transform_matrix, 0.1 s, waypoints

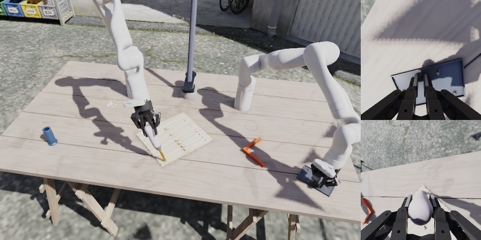R 550 -97 205, 35 28 -89, -6 -95 -32, 35. L 567 659 28, 0 -1 -100, -74 -68 1, 11. Camera 1323 159 1017, -72 -12 -68, -16 99 0
right matrix: 0.935 -0.059 0.349 0.550 -0.164 -0.946 0.279 -0.097 0.314 -0.318 -0.895 0.205; gripper: 0.035
left matrix: 0.677 -0.736 -0.003 0.567 -0.736 -0.677 -0.005 0.659 0.002 0.006 -1.000 0.028; gripper: 0.011

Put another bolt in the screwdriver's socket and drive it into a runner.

right matrix: 0.934 -0.057 0.352 0.545 -0.108 -0.986 0.126 -0.068 0.340 -0.155 -0.928 0.215; gripper: 0.025
left matrix: 0.678 -0.735 -0.003 0.567 -0.735 -0.678 -0.006 0.661 0.002 0.006 -1.000 0.027
